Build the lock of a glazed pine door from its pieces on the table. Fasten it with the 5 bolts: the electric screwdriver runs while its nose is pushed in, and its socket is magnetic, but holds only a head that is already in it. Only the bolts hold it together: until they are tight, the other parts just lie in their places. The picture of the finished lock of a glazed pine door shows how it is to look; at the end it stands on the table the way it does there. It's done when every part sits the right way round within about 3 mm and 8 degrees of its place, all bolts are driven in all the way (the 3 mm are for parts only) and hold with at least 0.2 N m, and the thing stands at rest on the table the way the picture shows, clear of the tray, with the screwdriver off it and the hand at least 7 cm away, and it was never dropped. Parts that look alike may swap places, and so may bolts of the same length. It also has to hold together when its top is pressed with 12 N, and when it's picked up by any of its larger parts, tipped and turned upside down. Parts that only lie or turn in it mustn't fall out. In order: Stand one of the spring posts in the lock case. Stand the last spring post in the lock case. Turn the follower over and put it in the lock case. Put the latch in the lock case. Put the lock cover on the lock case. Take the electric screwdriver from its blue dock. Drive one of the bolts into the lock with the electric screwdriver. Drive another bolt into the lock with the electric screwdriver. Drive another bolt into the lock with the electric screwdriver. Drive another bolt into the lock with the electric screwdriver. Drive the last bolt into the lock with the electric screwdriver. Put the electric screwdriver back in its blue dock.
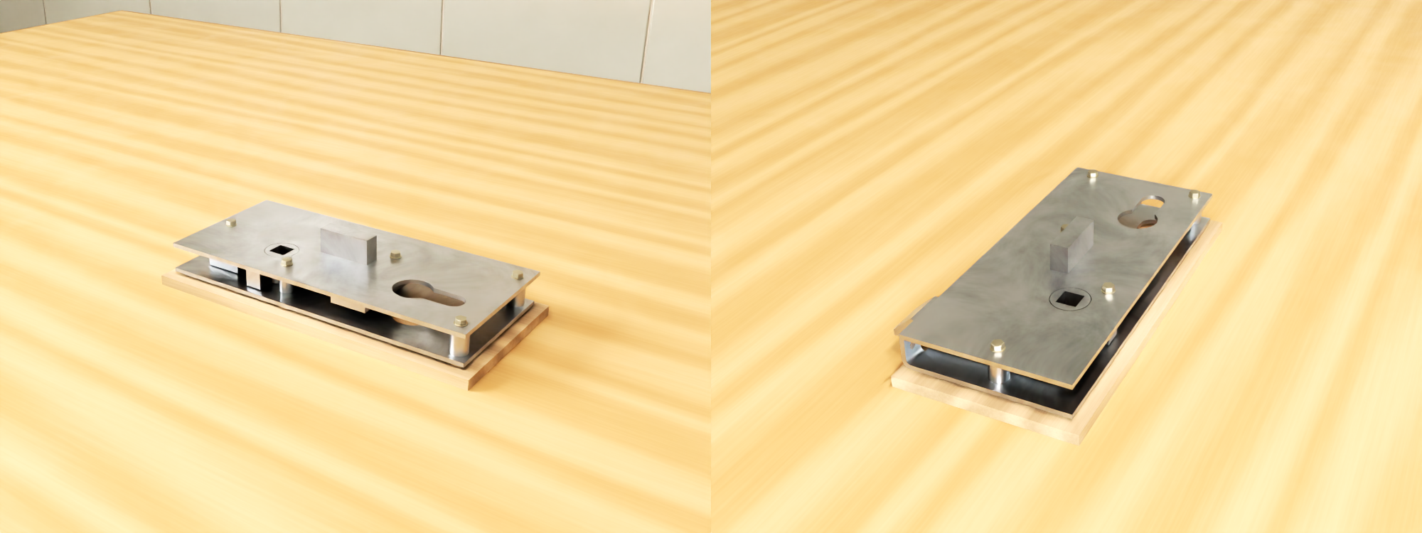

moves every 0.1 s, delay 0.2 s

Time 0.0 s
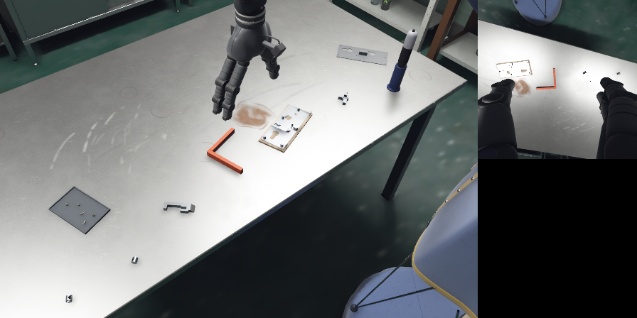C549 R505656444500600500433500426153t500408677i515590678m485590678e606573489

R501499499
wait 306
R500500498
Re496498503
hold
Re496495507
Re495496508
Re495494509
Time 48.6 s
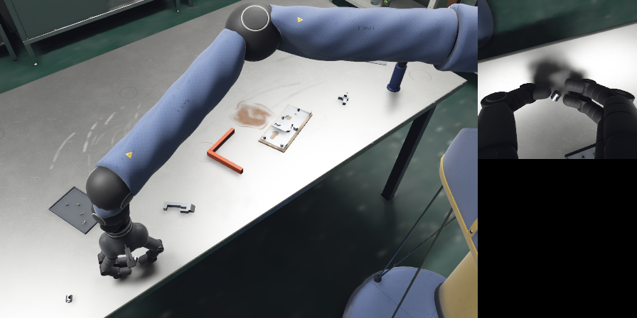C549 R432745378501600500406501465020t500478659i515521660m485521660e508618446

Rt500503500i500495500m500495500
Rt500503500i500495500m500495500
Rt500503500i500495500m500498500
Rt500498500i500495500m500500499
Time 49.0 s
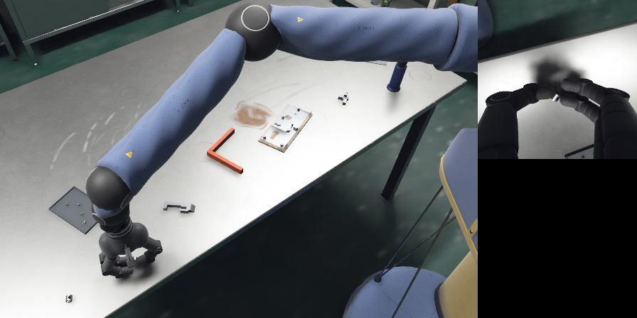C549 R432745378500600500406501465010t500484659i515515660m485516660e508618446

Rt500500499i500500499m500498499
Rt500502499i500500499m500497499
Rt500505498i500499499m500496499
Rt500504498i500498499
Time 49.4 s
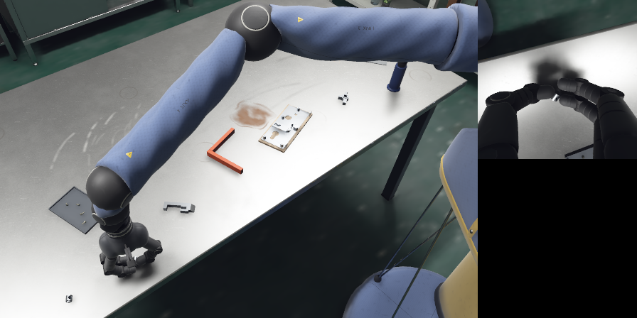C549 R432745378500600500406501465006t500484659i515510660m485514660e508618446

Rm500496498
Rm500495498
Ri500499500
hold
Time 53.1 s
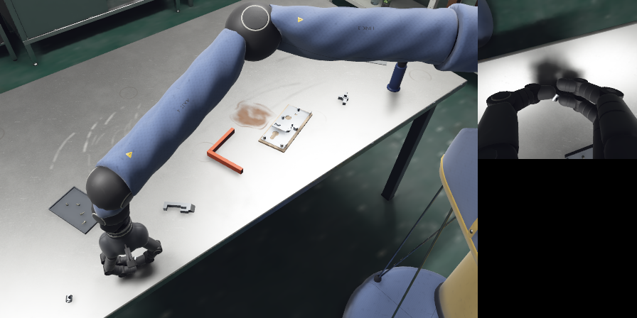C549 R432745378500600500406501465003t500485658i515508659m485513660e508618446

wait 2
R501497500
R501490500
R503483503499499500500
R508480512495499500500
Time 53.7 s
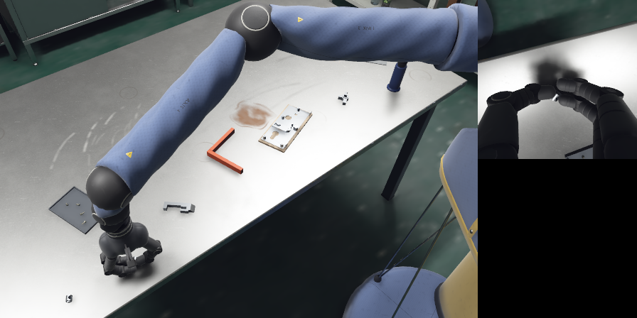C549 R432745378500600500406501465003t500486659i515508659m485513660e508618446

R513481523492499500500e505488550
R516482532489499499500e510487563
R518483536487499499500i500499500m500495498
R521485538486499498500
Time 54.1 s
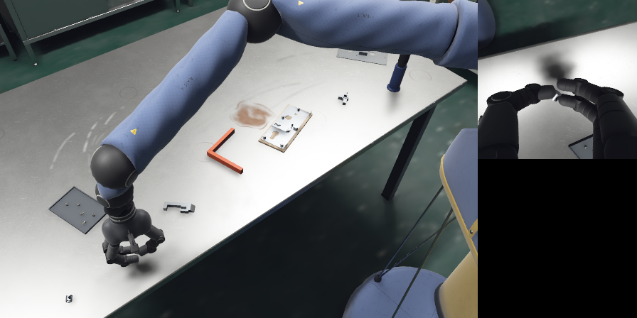C549 R435738383500600494407498464003t500486659i515508659m485513661e510612459

R520482539486499499500e523502573
R521484539486499499500
R522485541485498498500t500504498
R523489543484498498500e534515569
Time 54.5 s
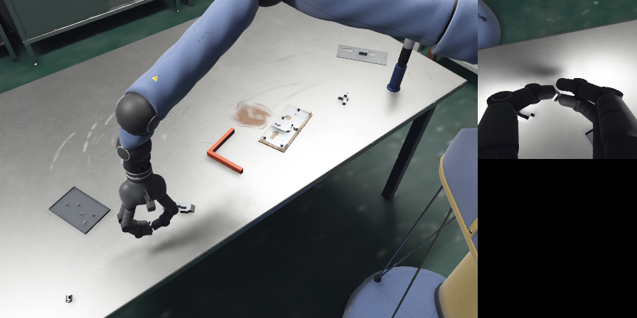C549 R443731399501597476407492463002t500486659i515507659m485513661e518610491

R523494544484499499500
R523496544483499499500
R524498543484498499500e540521554
R523497543484498499500
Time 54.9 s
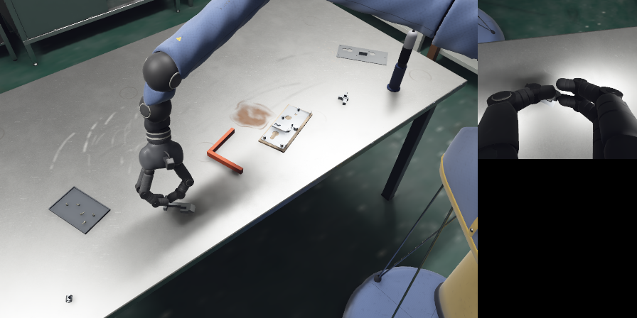C549 R452726416503589455408485464002t500486659i515507659m485513661e532614521

R523499543484499499500
R523501545483499499500e542521541
R523501545483499500500
R523501544484499500500
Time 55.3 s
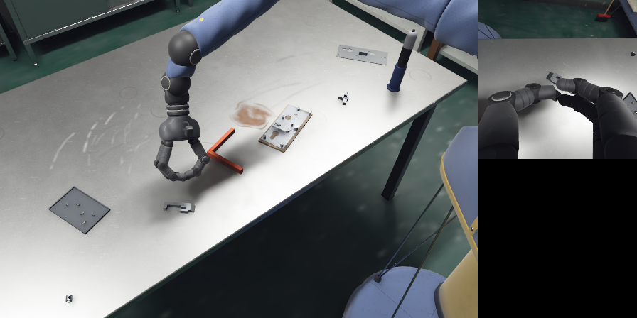C549 R461726435505577436409478466002t500486659i515507659m485513661e550622543

R523501543484498500500
R524504543484498499500e531517521
R524505543484499499500
R523505543484499500500
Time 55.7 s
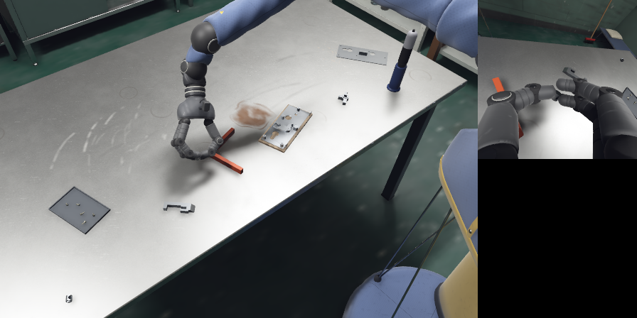C549 R471726453506560420409470471002t500486659i515507659m485513661e568630558

R523506543484499500500e524518512
R522506542484499500500
R522506540485500500500
R520507535486500500500
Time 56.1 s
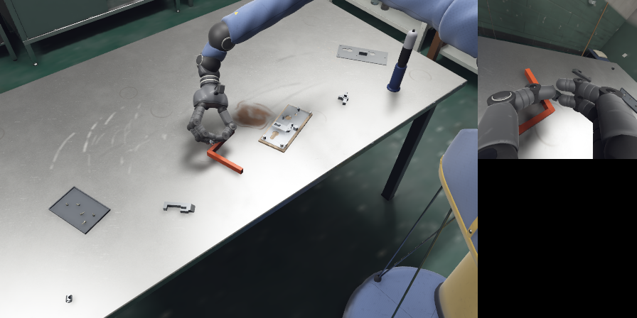C549 R481728472507540409409465477002t500486659i515507659m485513661e581636566

R519505532487499500500
R515505527489499500500
R512505522492500500500
R509508513495500500500
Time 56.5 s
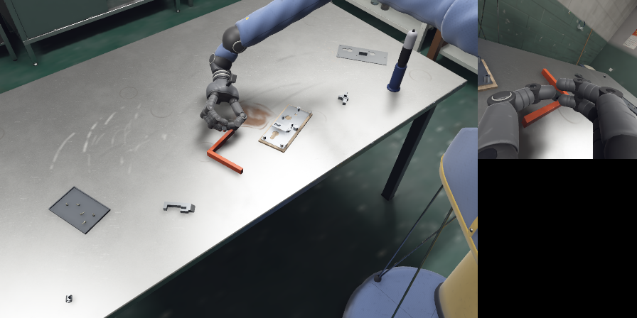C549 R488730486508523403409461484002t500486659i515507659m485513661e589643569

R504509505497500500500
R502507500
hold
hold
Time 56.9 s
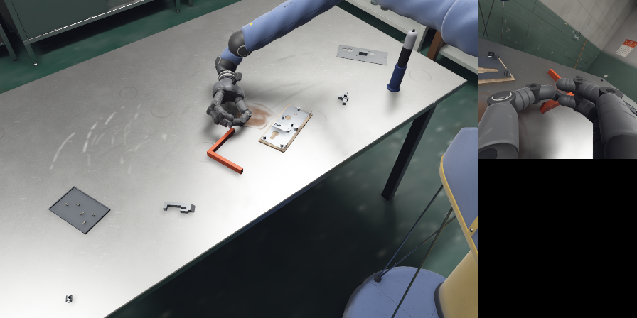C549 R492733495508513401410459487002t500486659i515507659m485513661e591648569

hold
hold
hold
hold
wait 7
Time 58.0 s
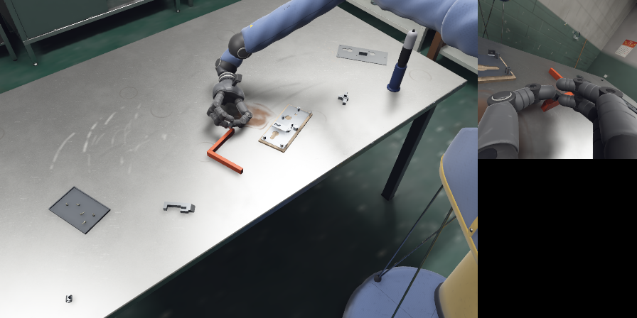C549 R492734495508513401409459488002t500486659i515507659m485513661e591649569

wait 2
R501500498
R501501496500500499500
R501502496
R501502497
R502502498
hold
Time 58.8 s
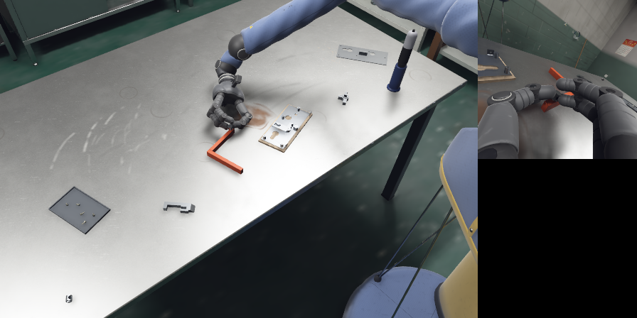C549 R492735494508512401409460488002t500486659i515507659m485513661e591649569

R501500499
R501501499
R501501499
R501498499
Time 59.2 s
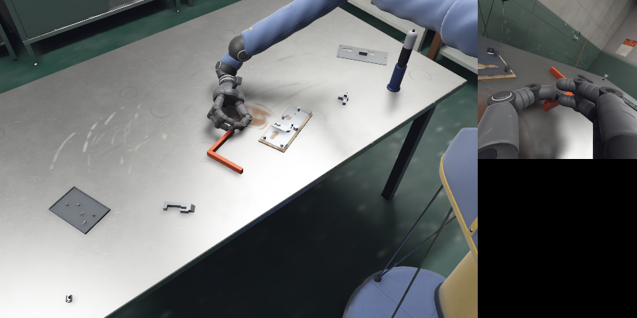C549 R493736494508512401409460488002t500486659i515507659m485513661e591650569

hold
hold
hold
hold
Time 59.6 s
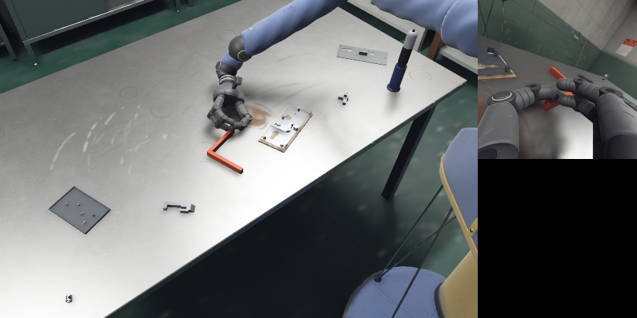C549 R493736493508512401409460488002t500486659i515507659m485513661e591650569

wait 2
Rt500503499
Rt500501499m500498499
Rt500499500m500501500
Rt500498500i500502500m500502500
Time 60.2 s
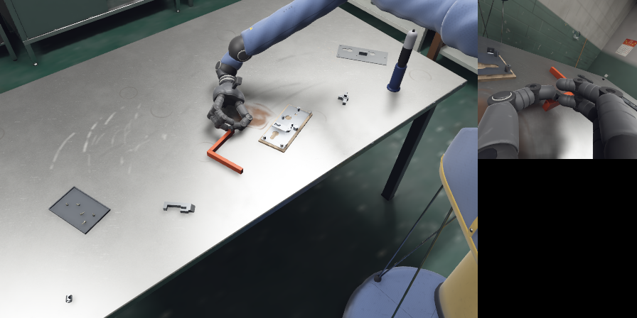C549 R493736493508512401409460488002t500486659i515507659m485513661e591650569

Rt500497500i500504500m500503500
Rt500496500i500505500m500504500
Rt500496500i500507501
Rt500498500i500506501m500501500
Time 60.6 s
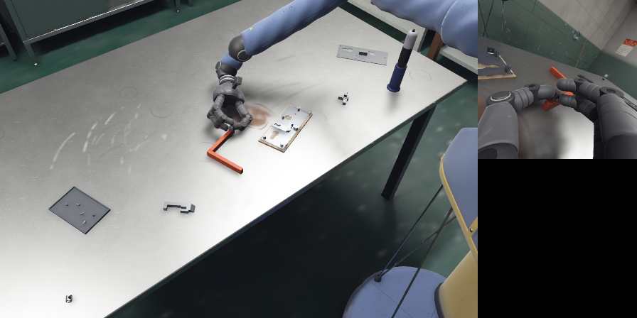C549 R493736493508512401409460488006t500484659i515509659m485515661e591650569

Ri500505501
Rm500500499
hold
R501494499
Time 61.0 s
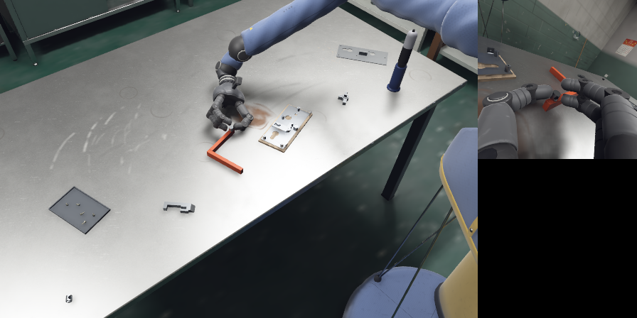C549 R493736493508512401409460488014t500481659i515515660m485518661e591650569

R501489500t500501500
R501486500
R501484500
R500488499
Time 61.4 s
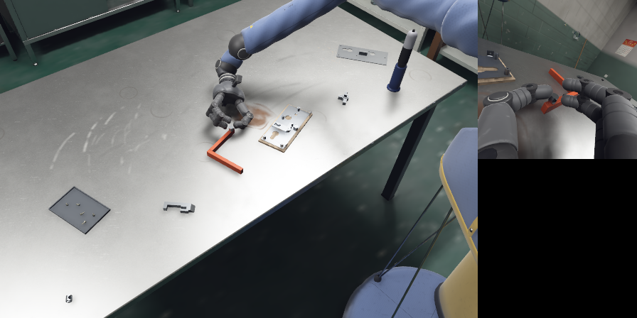C549 R493735493508512401409460488014t500481659i515517660m485517660e592649569

R500494499
hold
hold
hold
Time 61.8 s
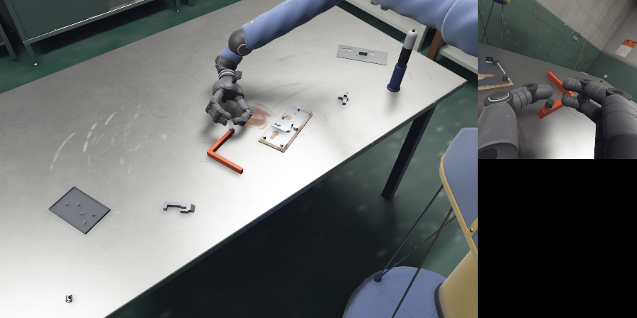C549 R493731494508513401409460488014t500481659i515517660m485517660e593647570

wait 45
R501498499500500501500t500497500i500503500m500503500
R501495499501498506500t500495500i500504500m500504500
R501492499503497513500i500504500
R501488499506495520500
R501485500507493524500e491475499
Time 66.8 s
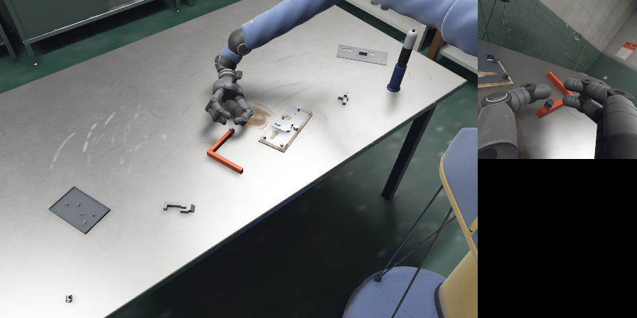C549 R493730494509513401411457487018t500479659i515519660m485520660e592646570

R500483500508491529500e489476497
R501485499509489531500e490478497
R501486499510487532500e489478496
R502490499510486531500
